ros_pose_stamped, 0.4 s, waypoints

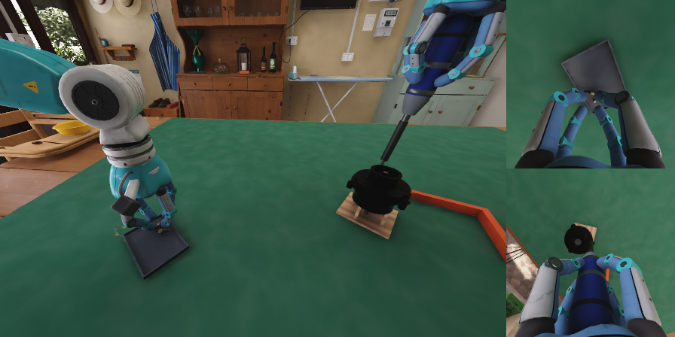R 484 -273 271, 3 6 -100, 25 -97 -5, 28, tips 0 -21 122, 21 0 122, 0 21 123, -21 0 122. L 403 178 43, 0 0 -100, -91 42 0, 20, tips 0 17 123, 16 0 123, 0 -17 123, -17 0 123. Base. Head 0 32. Camera 167 0 296, 85 0 -53, 0 -100 0
right_pose: {position: {x: 0.4839, y: -0.2726, z: 0.2708}, orientation: {x: -0.991, y: -0.128, z: -0.016, w: 0.027}}
right_gripper: {position: 0.0277}
right_thumb: {thumb_x: 0.0000, thumb_y: -0.0206, thumb_z: 0.1222}
right_index: {index_x: 0.0208, index_y: 0.0000, index_z: 0.1218}
right_middle: {middle_x: 0.0000, middle_y: 0.0206, middle_z: 0.1227}
right_ring: {ring_x: -0.0207, ring_y: 0.0000, ring_z: 0.1219}
left_pose: {position: {x: 0.4031, y: 0.1776, z: 0.0426}, orientation: {x: 0.540, y: -0.842, z: 0.001, w: 0.000}}
left_gripper: {position: 0.0200}
left_thumb: {thumb_x: 0.0000, thumb_y: 0.0169, thumb_z: 0.1234}
left_index: {index_x: 0.0165, index_y: 0.0000, index_z: 0.1231}
left_middle: {middle_x: 0.0000, middle_y: -0.0166, middle_z: 0.1231}
left_ring: {ring_x: -0.0166, ring_y: 0.0000, ring_z: 0.1232}
base: {forward: 0.0000, left: 0.0000, turn_left: 0.000}
head: {pan: 0.003, tilt: 0.552}

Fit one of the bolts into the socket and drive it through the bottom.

right_pose: {position: {x: 0.4849, y: -0.2824, z: 0.2585}, orientation: {x: -0.992, y: -0.129, z: 0.000, w: 0.001}}
right_gripper: {position: 0.0127}
right_thumb: {thumb_x: 0.0010, thumb_y: 0.0074, thumb_z: 0.1042}
right_index: {index_x: -0.0213, index_y: 0.0050, index_z: 0.0858}
right_middle: {middle_x: 0.0020, middle_y: -0.0234, middle_z: 0.0827}
right_ring: {ring_x: 0.0183, ring_y: 0.0050, ring_z: 0.0898}
left_pose: {position: {x: 0.4030, y: 0.1777, z: 0.0433}, orientation: {x: 0.540, y: -0.842, z: 0.001, w: 0.000}}
left_gripper: {position: 0.0194}
left_thumb: {thumb_x: 0.0000, thumb_y: 0.0167, thumb_z: 0.1234}
left_index: {index_x: 0.0168, index_y: 0.0000, index_z: 0.1232}
left_middle: {middle_x: 0.0000, middle_y: -0.0164, middle_z: 0.1233}
left_ring: {ring_x: -0.0163, ring_y: 0.0000, ring_z: 0.1232}
base: {forward: 0.0002, left: 0.0000, turn_left: -0.001}
